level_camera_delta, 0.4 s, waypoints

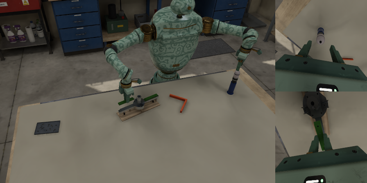R -70 1024 1072, 0 100 -1, 51 0 -86, 17. L 695 916 1288, 0 100 0, -57 0 -82, 62. Base. Camera 1159, 0 66 75, 100 0 0

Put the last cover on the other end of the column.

R502546503500500500483 L500500500500500500500 B500500500
